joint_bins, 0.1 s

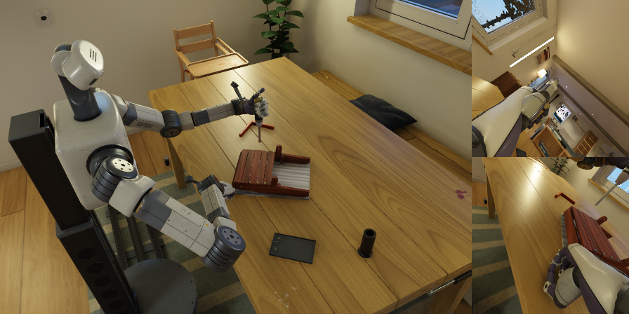R joints 51 41 -91 118 26 -51 53, 404 -30 -6, -7 9 -99, 77 64 0, 0, tips 18 41 105, 20 54 106, 6 45 63, -10 43 56, -22 42 51. L joints 46 15 -23 54 139 -75 -7, 623 71 312, -52 -82 24, -84 44 -32, 0, tips 69 -93 80, 22 -49 86, 5 -43 81, -11 -41 78, -29 -44 74. Torso joints 679. Base. Camera 132 -1002 1037, 27 73 -63, 92 -40 -7

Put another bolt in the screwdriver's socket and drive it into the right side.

130 128 129 130 130 126 128 0 128 128 128 128 128 128 128 128 128 128 128 128 128 128 128 128 128 128 128 128 128 128 0 128 128 128 128 128 128 128 128 128 128 128 128 128 128 128 128 128 128 128
